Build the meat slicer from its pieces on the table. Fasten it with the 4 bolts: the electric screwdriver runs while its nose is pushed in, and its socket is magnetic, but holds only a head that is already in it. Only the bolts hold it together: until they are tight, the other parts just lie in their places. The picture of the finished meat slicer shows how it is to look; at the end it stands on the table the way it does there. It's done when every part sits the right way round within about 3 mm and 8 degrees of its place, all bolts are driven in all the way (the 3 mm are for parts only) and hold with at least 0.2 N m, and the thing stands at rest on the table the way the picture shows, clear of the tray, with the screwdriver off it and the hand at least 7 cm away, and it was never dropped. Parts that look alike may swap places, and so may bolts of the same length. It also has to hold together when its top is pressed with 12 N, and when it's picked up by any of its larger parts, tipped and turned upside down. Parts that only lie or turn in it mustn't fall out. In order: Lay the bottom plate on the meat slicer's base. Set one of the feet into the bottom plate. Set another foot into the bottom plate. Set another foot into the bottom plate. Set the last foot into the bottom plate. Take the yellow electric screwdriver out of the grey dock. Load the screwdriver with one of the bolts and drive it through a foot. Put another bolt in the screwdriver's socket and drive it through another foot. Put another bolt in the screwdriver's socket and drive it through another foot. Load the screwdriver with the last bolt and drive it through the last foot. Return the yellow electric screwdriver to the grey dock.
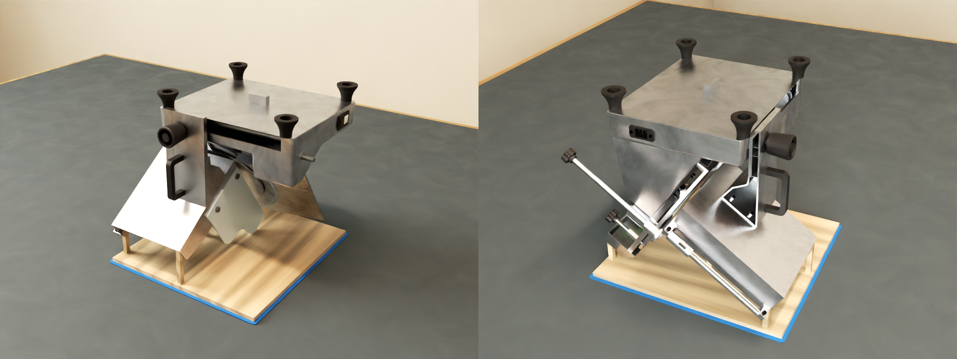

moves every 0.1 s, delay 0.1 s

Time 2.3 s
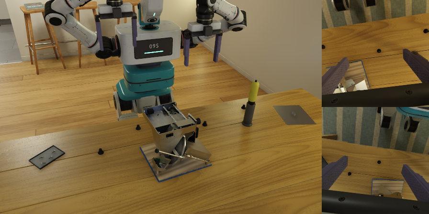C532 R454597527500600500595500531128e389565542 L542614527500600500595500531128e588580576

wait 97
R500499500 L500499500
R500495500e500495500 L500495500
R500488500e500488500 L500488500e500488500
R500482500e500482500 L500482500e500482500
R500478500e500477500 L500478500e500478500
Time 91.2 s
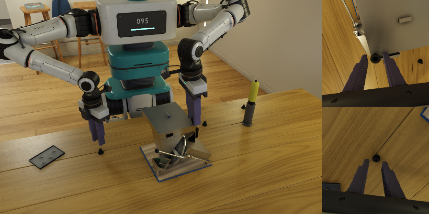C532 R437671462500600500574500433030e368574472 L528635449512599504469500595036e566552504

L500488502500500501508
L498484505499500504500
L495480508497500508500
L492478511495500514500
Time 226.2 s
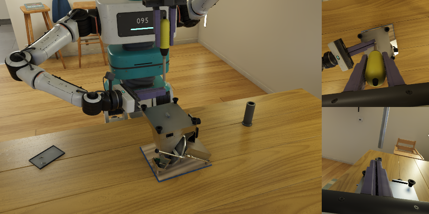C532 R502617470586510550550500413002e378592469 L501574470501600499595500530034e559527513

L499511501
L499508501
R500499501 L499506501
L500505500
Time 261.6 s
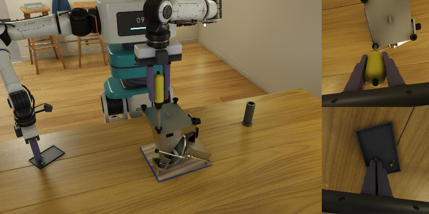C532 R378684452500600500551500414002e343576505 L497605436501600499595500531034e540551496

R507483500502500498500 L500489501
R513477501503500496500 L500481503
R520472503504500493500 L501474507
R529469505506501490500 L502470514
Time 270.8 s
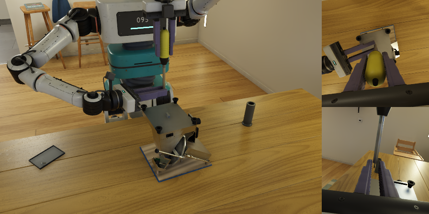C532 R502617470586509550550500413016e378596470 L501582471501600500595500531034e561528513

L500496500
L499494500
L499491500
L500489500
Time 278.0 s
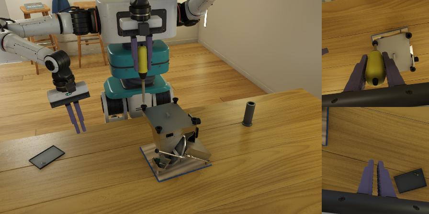C532 R424649449513599497407511466010e352569489 L483596471500600499595500531034e549531506

R471515499509537501500
R472516498509537500500
R472516497507537498500
R472517497506537498500
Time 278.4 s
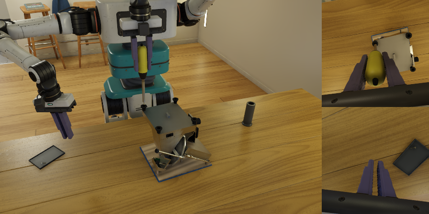C532 R412656449514599504404512523010e349571494 L483596471501600499595500530034e549531506

R471518497505537497500
R473518496503537497500
R473519496502537498500
R474520495502536498500
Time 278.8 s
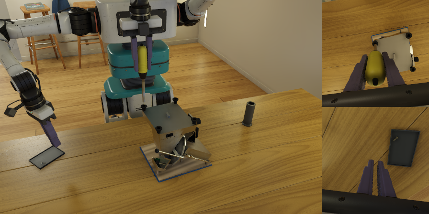C532 R400664448520598501432513572010e344573503 L482596471501600499595500530034e549531506

R477521496501533498500
R479521496500528499500
R484519497500520500500
R488515498500513500500
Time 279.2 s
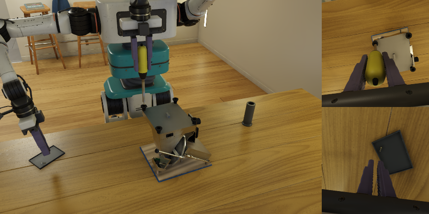C532 R390673446521598493472513595010e342574509 L482596471501600499595500531034e549531506

R493510499500506500500
R496506500500502500500
hold
hold
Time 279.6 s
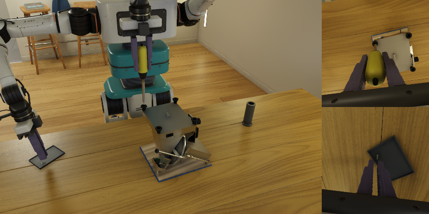C532 R387677445520598492480512597010e342574509 L482596471501600499595500530034e549531506

hold
hold
R500500500
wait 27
L500501500
L499502500
L499504501
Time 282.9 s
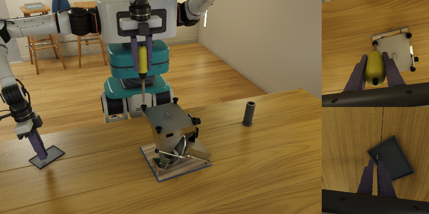C532 R387677445520598492480513597010e342574508 L482596471501600499595500530034e549531506

L500506501
L500508501
L500508500
L499506500
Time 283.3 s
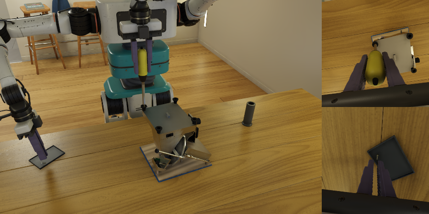C532 R387677445520598492480513597010e342574509 L482599471501600499595500530034e549532505

L499504500
L500502501
hold
L500500500
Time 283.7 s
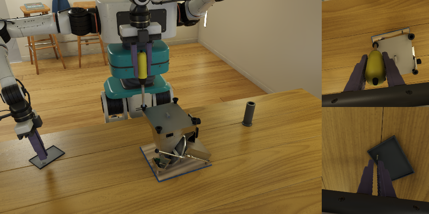C532 R387677445520598492480513597010e342574509 L482602471501600499595500530034e549533505

hold
hold
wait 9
L500498499
L499498499
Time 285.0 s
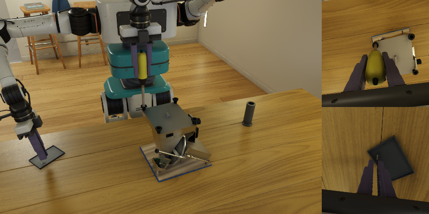C532 R387677445520598492480513597010e342574508 L482602471501600499595500530034e549533505

L499498499
hold
L500500500
L500501500
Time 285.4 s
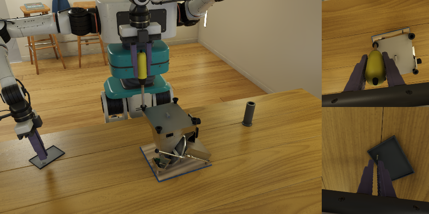C532 R387677445520598492480513597010e342574508 L482602470501600499595500530034e549533505

L500502500
hold
L500501500
hold
hold
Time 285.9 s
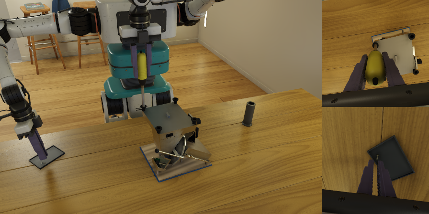C532 R387677445520598492480513597010e342574508 L482602470501600499595500530034e549533504

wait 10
L500500500
L500497500
L500496501
hold
hold
L500500500
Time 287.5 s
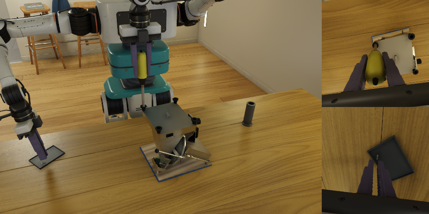C532 R387677445520598492480513597010e342574509 L482601471501600499595500530034e549533505

L500502500
L500502500
L500501500
L499501500
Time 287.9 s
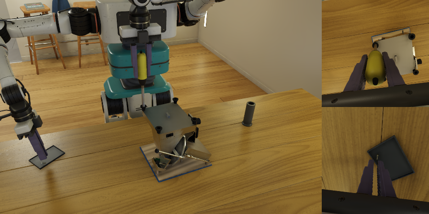C532 R387677445520598492480513597010e342574509 L482602471501600499595500531034e549534504

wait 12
L500500500
L500502500
L500503500
L500504500
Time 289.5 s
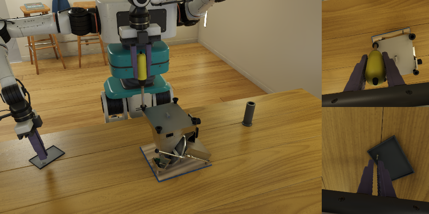C532 R387677446520598491480513597010e342574508 L482603471501600499595499531034e548534504

L500505500
hold
L500504500
L500504500
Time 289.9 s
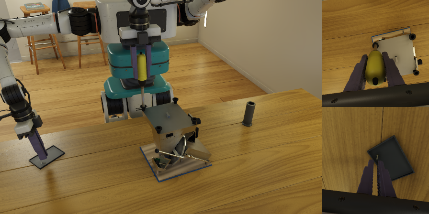C532 R387677446520598491480513597010e342574508 L482603471501600499595499531034e549534504

L500505500
L500505500
L500505500
L500505500
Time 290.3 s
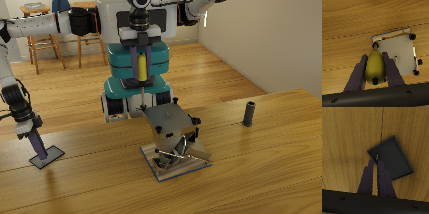C532 R387677446520598491480513597010e342574508 L482604471501600499595499531034e549534504

L500506500500500501500
hold
hold
hold
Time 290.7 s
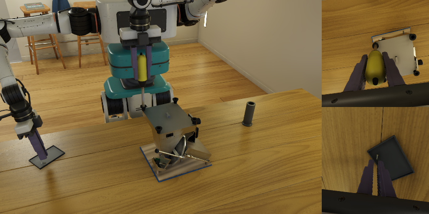C532 R387677446520598491480513597010e342574508 L482604471501600499595500531034e549534504

hold
hold
L500505500
hold
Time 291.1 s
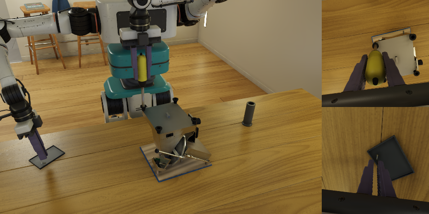C532 R387677446520598491480513597010e342574508 L482604471501600499595500531034e549534504

L500506500
hold
hold
hold
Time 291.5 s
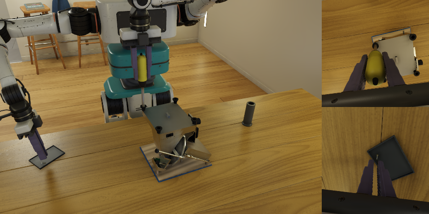C532 R387677446520598491480513597010e342574508 L482604471500600499595500531034e549534504

hold
hold
hold
Le507544482
